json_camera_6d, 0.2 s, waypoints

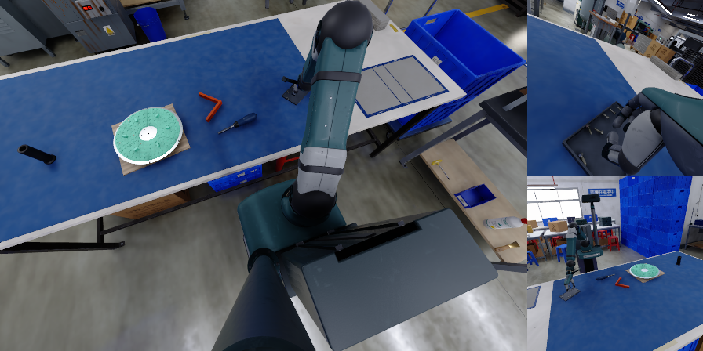R 160 -436 903, -22 18 96, 41 -88 26, 2, tips 17 35 106, 18 59 108, 6 45 72. Base. Camera 710, 0 -36 -93
{"arm": {"position": [0.160, -0.436, 0.903], "rotation": [-0.886, -0.448, -0.119, 0.408, -0.876, 0.256], "gripper": 0.002, "thumb": [0.017, 0.035, 0.106], "index": [0.018, 0.059, 0.108], "middle": [0.006, 0.045, 0.072]}, "base": [0.000, 0.000, 0.000]}

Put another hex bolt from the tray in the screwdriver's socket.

{"arm": {"position": [0.159, -0.436, 0.903], "rotation": [-0.886, -0.448, -0.119, 0.408, -0.876, 0.256], "gripper": 0.002, "thumb": [0.017, 0.035, 0.106], "index": [0.018, 0.059, 0.108], "middle": [0.006, 0.043, 0.074]}, "base": [0.000, 0.000, 0.000]}
